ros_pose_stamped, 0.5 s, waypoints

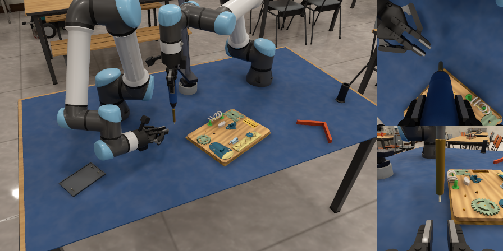R 378 -280 90, -34 91 -23, 94 35 0, 16. L 359 -219 288, -1 2 -100, -87 49 2, 32. Camera 1337 -579 925, -71 31 -63, 40 92 1
right_pose: {position: {x: 0.3784, y: -0.2803, z: 0.0902}, orientation: {x: -0.448, y: -0.644, z: -0.355, w: 0.509}}
right_gripper: {position: 0.0160}
left_pose: {position: {x: 0.3589, y: -0.2194, z: 0.2882}, orientation: {x: 0.504, y: -0.864, z: -0.011, w: 0.001}}
left_gripper: {position: 0.0321}

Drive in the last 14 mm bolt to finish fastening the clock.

right_pose: {position: {x: 0.3862, y: -0.3001, z: 0.1052}, orientation: {x: -0.448, y: -0.644, z: -0.355, w: 0.509}}
right_gripper: {position: 0.0090}
left_pose: {position: {x: 0.3557, y: -0.2018, z: 0.3032}, orientation: {x: 0.504, y: -0.864, z: -0.011, w: 0.001}}
left_gripper: {position: 0.0000}
